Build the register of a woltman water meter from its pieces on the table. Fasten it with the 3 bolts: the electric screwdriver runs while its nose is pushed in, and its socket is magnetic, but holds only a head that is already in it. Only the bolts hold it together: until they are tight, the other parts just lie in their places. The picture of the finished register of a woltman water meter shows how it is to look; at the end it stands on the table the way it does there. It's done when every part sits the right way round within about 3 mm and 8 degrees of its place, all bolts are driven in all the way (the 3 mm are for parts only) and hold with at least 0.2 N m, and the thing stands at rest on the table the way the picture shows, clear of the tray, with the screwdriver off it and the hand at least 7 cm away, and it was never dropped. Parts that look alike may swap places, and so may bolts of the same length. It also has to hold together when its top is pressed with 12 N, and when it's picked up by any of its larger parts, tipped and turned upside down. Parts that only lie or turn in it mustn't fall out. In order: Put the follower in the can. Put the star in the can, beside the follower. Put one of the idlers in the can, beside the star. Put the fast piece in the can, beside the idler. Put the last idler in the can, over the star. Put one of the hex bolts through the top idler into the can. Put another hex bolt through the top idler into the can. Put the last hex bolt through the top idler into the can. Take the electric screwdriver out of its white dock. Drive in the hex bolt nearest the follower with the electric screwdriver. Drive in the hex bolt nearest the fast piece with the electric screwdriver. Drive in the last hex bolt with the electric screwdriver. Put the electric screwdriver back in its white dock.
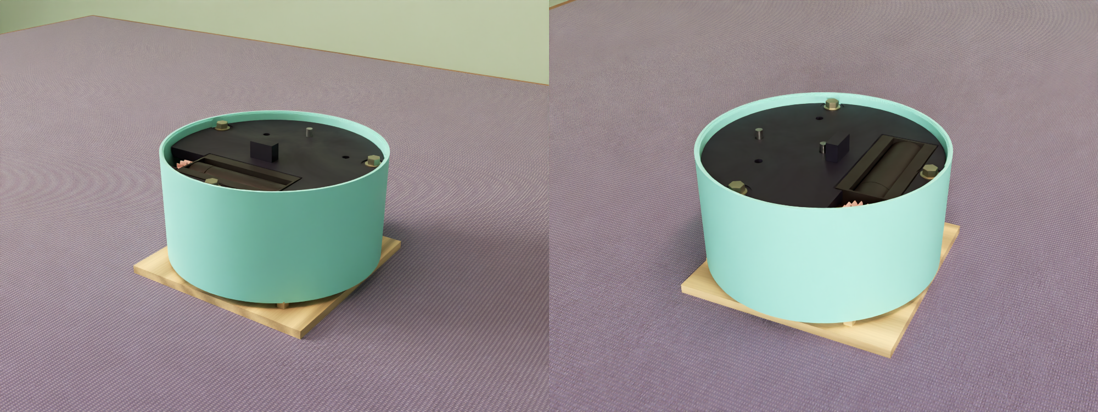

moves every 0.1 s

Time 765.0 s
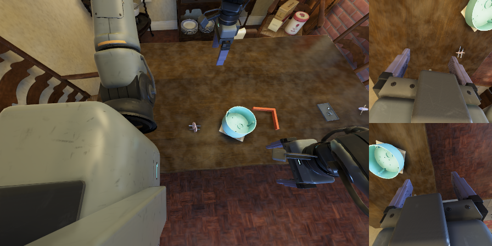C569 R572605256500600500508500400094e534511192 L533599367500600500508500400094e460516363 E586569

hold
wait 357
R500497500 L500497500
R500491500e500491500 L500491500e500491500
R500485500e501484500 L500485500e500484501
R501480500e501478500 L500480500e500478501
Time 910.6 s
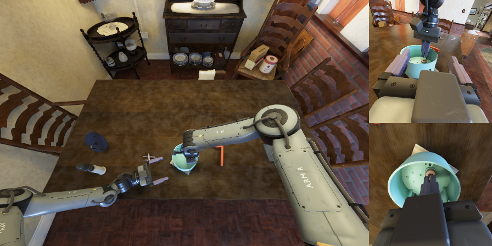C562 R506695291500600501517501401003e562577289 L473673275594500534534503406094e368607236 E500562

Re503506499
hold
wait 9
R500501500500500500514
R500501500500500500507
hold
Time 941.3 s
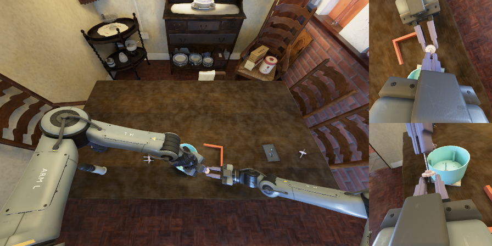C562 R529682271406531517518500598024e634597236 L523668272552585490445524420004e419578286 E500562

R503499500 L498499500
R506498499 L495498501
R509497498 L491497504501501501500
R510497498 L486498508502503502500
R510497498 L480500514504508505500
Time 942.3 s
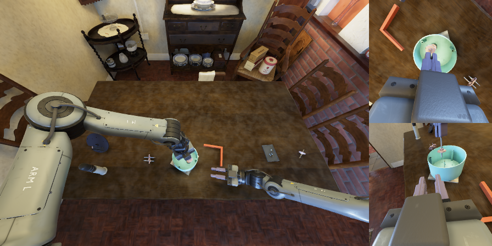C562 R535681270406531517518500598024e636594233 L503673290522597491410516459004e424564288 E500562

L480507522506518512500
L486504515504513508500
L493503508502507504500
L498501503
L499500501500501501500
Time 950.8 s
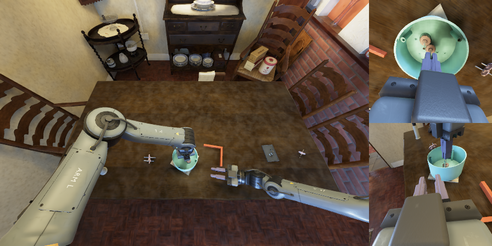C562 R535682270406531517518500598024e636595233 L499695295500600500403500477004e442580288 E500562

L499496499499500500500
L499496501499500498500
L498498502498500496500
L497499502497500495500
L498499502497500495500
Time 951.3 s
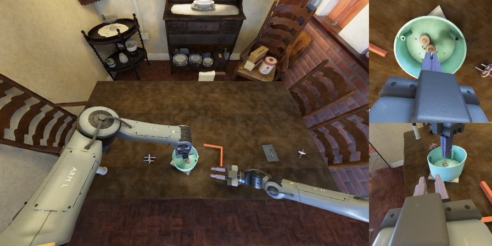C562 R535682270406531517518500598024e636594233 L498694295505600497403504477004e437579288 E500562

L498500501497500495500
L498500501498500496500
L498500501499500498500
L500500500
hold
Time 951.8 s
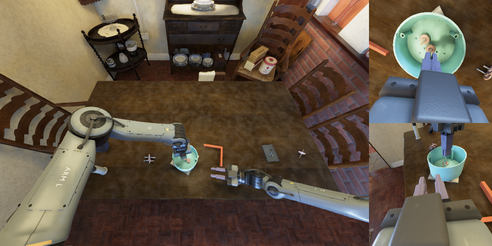C562 R535682270406531517518500598024e636595233 L498694295510599494403508477004e433580288 E500562

hold
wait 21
L500501500
L500503500501500500500
L500504500
L500503500501500500500
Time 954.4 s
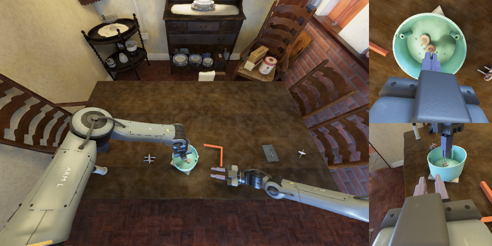C562 R535682270406531517518500598024e636595233 L498695295510599494403508477004e433580288 E500562

L500503501
L500503500
hold
L500503499
L501503499501500501500
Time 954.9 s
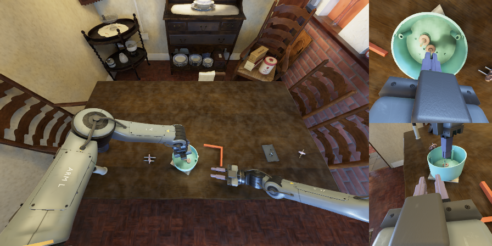C562 R535682270406531517518500598024e636595233 L498696295510599495403508477004e433581288 E500562

L502501499502500502500
L502501499502500504500
L502501499502500504500
L502500498503500504500
L502500498503499503500
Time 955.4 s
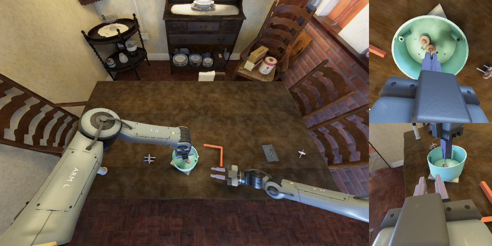C562 R535682270406531517518500598024e636595233 L499696295503600500403503477004e439581288 E500562

L502501499502499503500
L502501499501500502500
hold
hold
L500501500
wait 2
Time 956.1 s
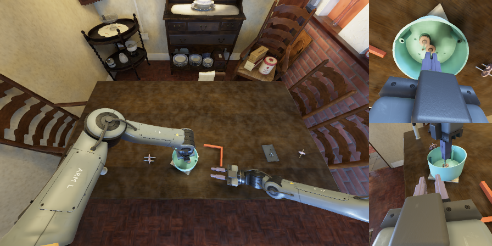C562 R535682270406531517518500598024e636595233 L499696294500600502403500477004e441581288 E500562

hold
hold
hold
hold
L500501500500500500514
L500501500500500500506
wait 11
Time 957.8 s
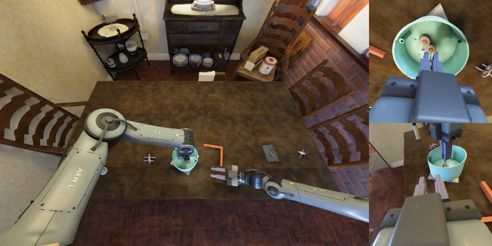C562 R535682270406531517518500598024e636595233 L499697294500600502403500477009e441581288 E500562

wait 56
L500499500
L500497500
L500493500
L500489500
L499485500
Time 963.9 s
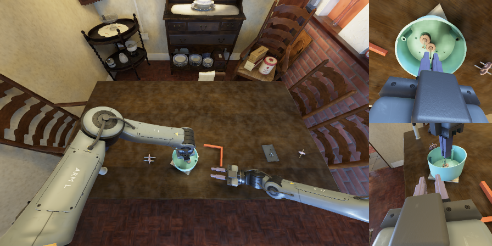C562 R535682270406531517518500598024e636595233 L499693294500600502403500477009e441579288 E500562

L499480500
L500476500
L500473500
L500472500
L500474500
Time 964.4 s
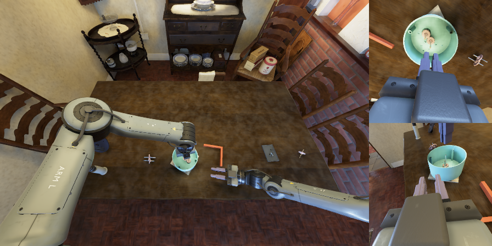C562 R535682270406531517518500598024e636595233 L499679294500600502403500477009e437570289 E500562

L500478499499500501500
L500485500
L501490500
L500495500
hold
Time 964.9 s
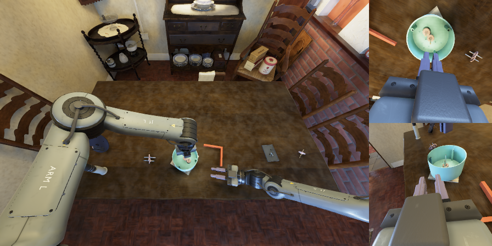C562 R535682270406531517518500598024e636595233 L499672294499600501403500476009e436566289 E500562

hold
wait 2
B500498500
B500491500
B500480500
B500467500
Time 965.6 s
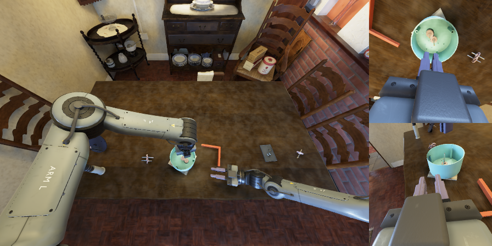C562 R535682270406531517518500598024e634595233 L499672294499600501403499477009e434566289 E500562

B499456500
B499447500
B499442499
B500439499
B500438500
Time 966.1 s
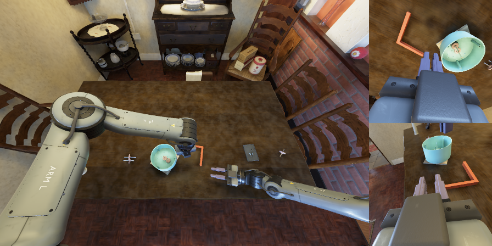C562 R535682270406531517518500598024e632595233 L499672294499600501403500477009e433566289 E500562

B500441500
B499446500
B499454500
B500464500
B500475500
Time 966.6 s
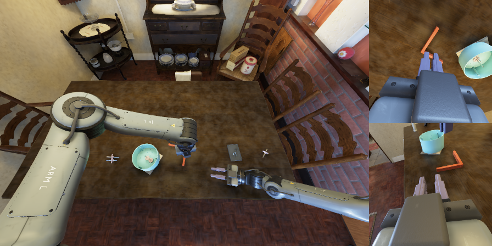C562 R535682270407531517518500598024e634595233 L499672294499600501403500477009e435566289 E500562

B500487500
hold
hold
hold
hold
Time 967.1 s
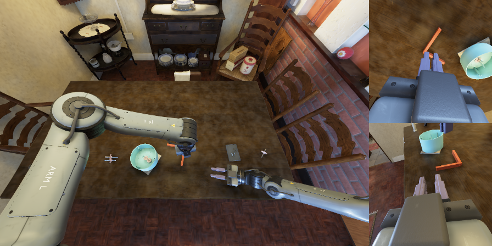C562 R535682270406531517518500598024e636595233 L499672294499600501403499477009e436566289 E500562

hold
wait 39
R501500500500500500528
R505500502501499498500
R512499506503498495500
R521498510505497491500
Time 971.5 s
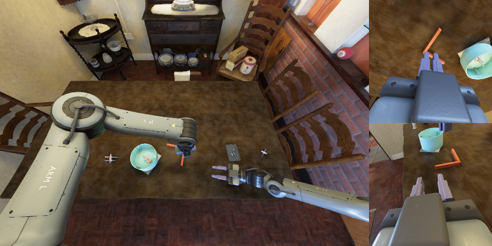C562 R538681272407534516516497599042e637593232 L499672294499600501403499477009e436566289 E500562

R529498513507496488500
R538499517509495485500
R544499520510493482500
R547498520510491481500
R548498520510490481500
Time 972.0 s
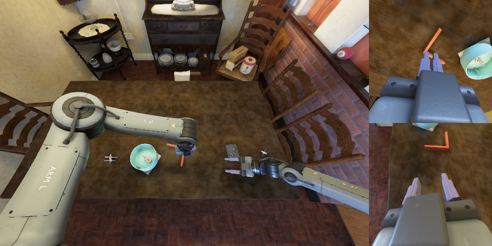C562 R559680281419557514501477597052e641581227 L499672294499600501403500477009e436566289 E500562

R548498520509490482500
R547497520508489482500
R548500520508488481500e500489506
R549503520507488481500
R547507521506488482500
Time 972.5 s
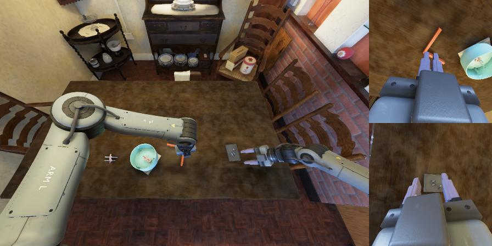C562 R586680292441580511471467590052e642575227 L499672294499600501403499477009e436566289 E500562

R545511520505487483500
R545513520504486483500
R545515520503486482500
R545517520503486482500
R546518520502485483500
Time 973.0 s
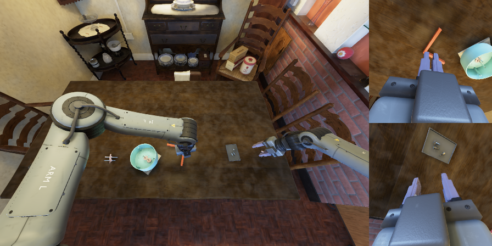C562 R611687303468595505439475575052e637575239 L499672294499600501403499477009e436566289 E500562

R547519518501485483500
R547518517500486483500
R543516515500487485500e484513523
R536514514500488488500
R525512509499491491500
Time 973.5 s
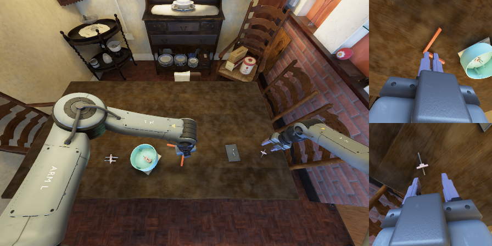C562 R635697312494600501417495556052e629581253 L499674294499600501403499477009e436566289 E500562

R516508507499494493500
R508504504
hold
hold
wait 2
R501500500
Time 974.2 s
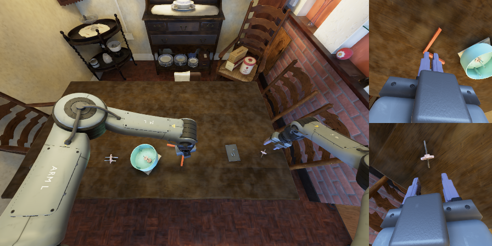C562 R639699314500600500414500552052e626583257 L499674294499600501403499477009e436566289 E500562

hold
hold
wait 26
R499501499500500500470
R499504498
R498509497
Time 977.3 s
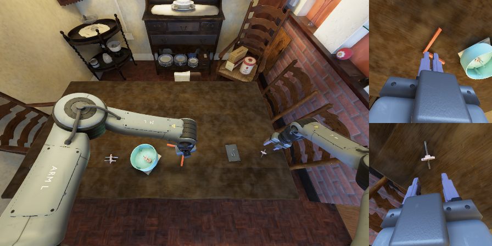C562 R639700313500600500414500552052e626583256 L499674294499600501403499477009e436566289 E500562

R497514496
R496517495
R496519493500501499500
R496518494
R496515495
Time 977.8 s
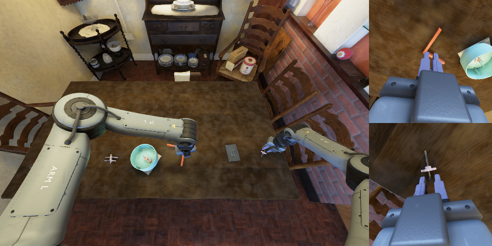C562 R637710310501600500415501552022e624588257 L499674294499600501403499477009e436566289 E500562

R497512497
R499508499
R500505500
hold
R500500500
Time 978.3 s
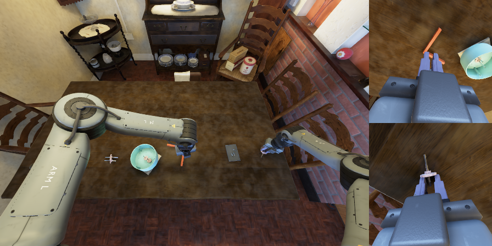C562 R637713310501600500415501552022e623591257 L499674294499600501403499477009e436566289 E500562

R501500500500500500478
hold
R500500500
hold
hold
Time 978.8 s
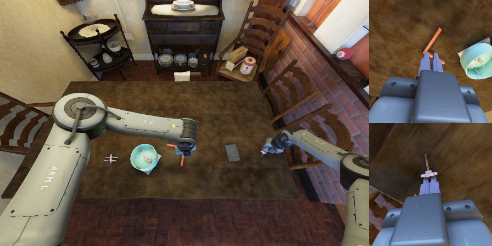C562 R637713310501600500415501552003e623591257 L499674294499600501403499477009e436566289 E500562

hold
hold
hold
hold
hold
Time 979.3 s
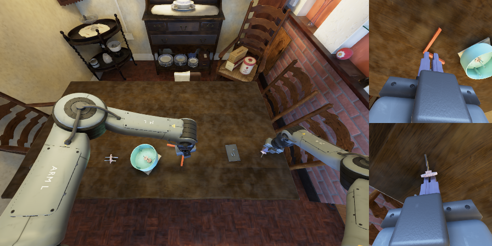C562 R637713310501600500415501552003e623591257 L499674294499600501403499477009e436566289 E500562

hold
hold
hold
hold
hold
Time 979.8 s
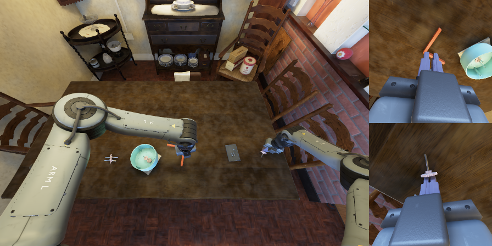C562 R637713310501600500415501552003e623591257 L499674294499600501403499477009e436566289 E500562

hold
hold
hold
hold
hold
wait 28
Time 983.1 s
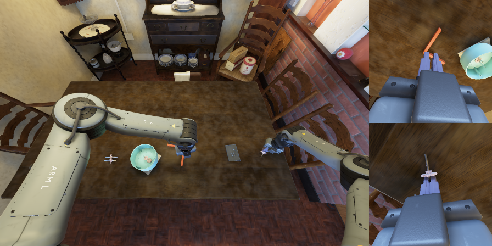C562 R637713310501600500415501552003e623591257 L499674294499600501403499477009e436566289 E500562

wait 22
R500499500 L500500500500500500521
R500497500 L499500500500498500500
R500493500 L498499500499496499500
R497488500501501501500 L497498501499494498500
R493485499501502502500 L496497501499492498500
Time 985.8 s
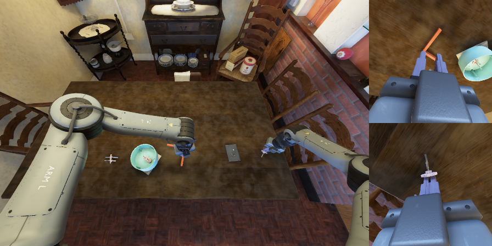C562 R636709310500600501415500553003e625589256 L498673294501600500405501470030e434567289 E500562

R485484498502504503500 L495497500498489498500
R475484498503507506500 L493498501497487497500
R464489497504511509500 L492498502497486497500
R455493496505513511500 L493497502497486497500
R449494495506514513500 L493497501496486497500
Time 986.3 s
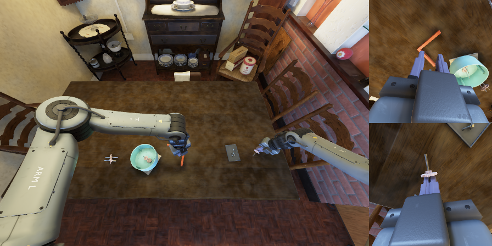C562 R617702308486599510428483567003e632584247 L494671295507600496416504446030e425569288 E500562

R448494495506515514500e510498482 L493497501496486497500
R448494495505515514500 L493497501496486498500
R449494494504515515500 L494497501496486498500
R449494494503514515500 L494497501496487498500
R449494496503514515500 L494497501496487498500
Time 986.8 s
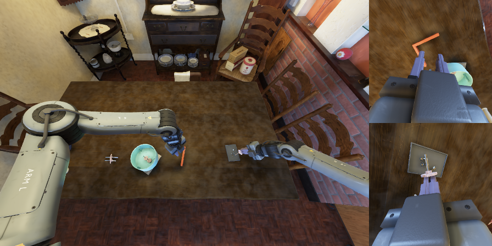C562 R589699305465591524457462582003e636585238 L491670296513599491433502426030e417571286 E500562

R448494497503513516500 L494496501496486498500
R449494496502513517500 L494496501495486498500
R448493496501513517500e498509500 L493497501495487498500
R448493496501512517500 L493497502495487499500
R448493496500511518500 L493497501495486499500e488500496
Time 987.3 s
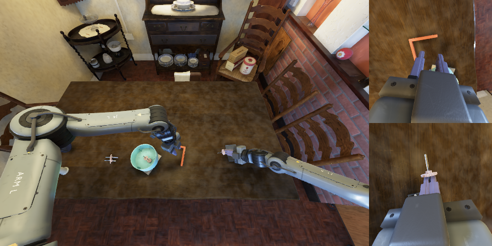C562 R560695303446575537493452587003e636590236 L487668296519597486455496411030e409573284 E500562

R449494495500511518500e493518504 L493497501495486499500
R449493494499511518500 L492496501494487499500
R450491496499510518500 L493495502495487499500
R450493495498509518500 L493498501494487499500
R451492494498509519500 L493497501494487499500
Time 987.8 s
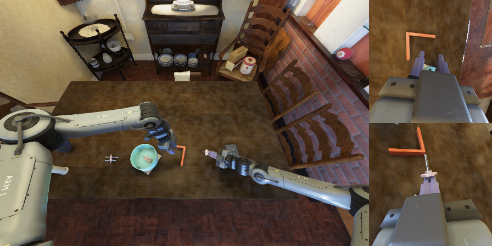C562 R532691300431555547526458587003e631602239 L483666297525595482479487403030e403573282 E500562

R451491495498508519500 L493496502494487499500
R450491495497507520500e479529507 L493496501494487499500
R448491494497506520500 L493496502494487500500
R448490493497506519500 L493497501493487500500
R449492493496505520500 L493497501493487500500
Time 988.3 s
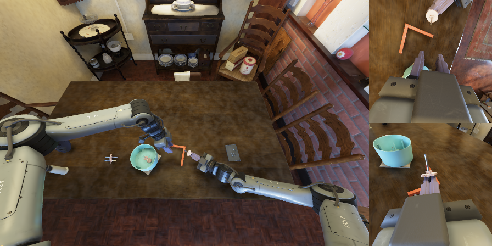C562 R503686297422530554549478584003e618619241 L479664297531592477504475403030e397575279 E500562

R451493494496504520500e466533500 L494497501493488500500
R457494495497503517500 L494497501494489500500
R464494496497502515500 L495497501495490500500
R474496497497502511500 L497498501496493500500
R483497498498501507500 L498499501497496500500
